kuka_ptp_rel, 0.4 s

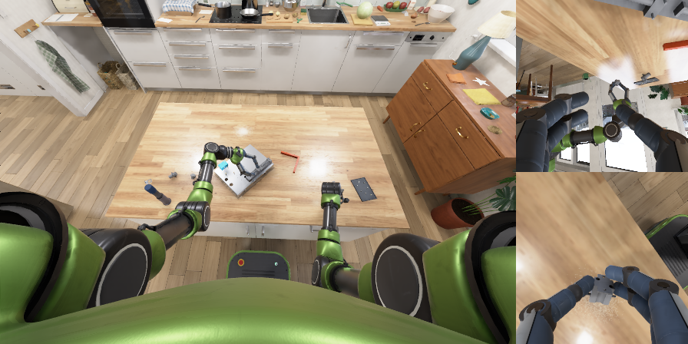R joints 14 -4 88 -23 -56 -157, 436 -371 57, -20 -11 -97, -83 55 10, 15, tips 0 -17 145, 12 12 145, -12 18 147. L joints 3 21 60 73 -75 147, 562 40 198, -38 -76 -53, 84 -52 14, 32, tips 0 25 145, 12 -24 147, -12 -24 147. Torso joints 749. Base. Camera 101 2 978, 50 2 -87, 4 -100 0

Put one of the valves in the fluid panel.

R: PTP_REL {A1 -5.75, A2 -3.28, A3 6.91, A4 6.89, A5 1.64, A6 2.39}
R: GRIP(0.0)
L: PTP_REL {A1 -0.91, A2 -0.42, A3 -0.43, A4 0.30, A5 1.10, A6 -0.55}
L: GRIP(32.0)
